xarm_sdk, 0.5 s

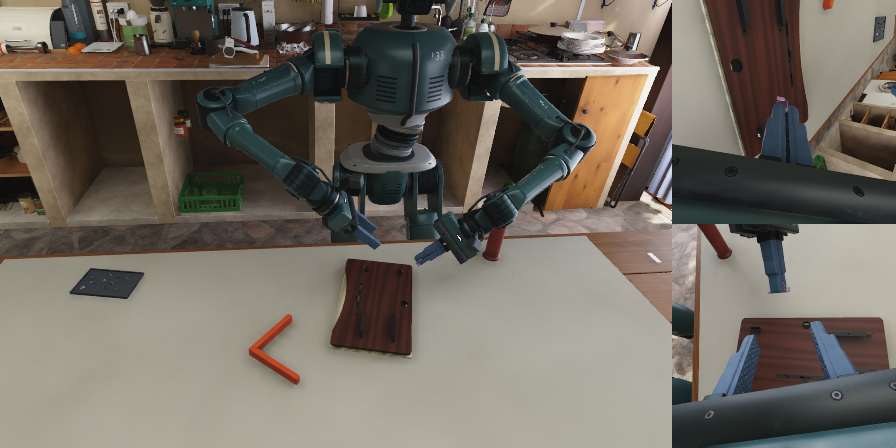R 446 -139 958, 2 74 -67, 100 -2 1, 54. L 445 -15 884, -8 -74 -67, -49 -56 67, 1. Base. Camera 1274 -316 1543, -83 10 -55, 10 99 2
right.set_servo_cartesian([445.7, -138.8, 957.9, 179.5, -47.9, 89.4])
right.set_gripper_position(414)
left.set_servo_cartesian([444.7, -14.9, 883.5, 134.7, -18.2, -23.7])
left.set_gripper_position(6)
base.move(0.0, 0.0, 0.0)

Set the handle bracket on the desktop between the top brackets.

right.set_servo_cartesian([402.6, -232.7, 1019.4, 180.0, -20.0, 89.1])
left.set_servo_cartesian([386.1, -41.8, 858.8, 165.2, -21.8, -61.0])
left.set_gripper_position(22)
base.move(0.2, 0.0, 0.0)
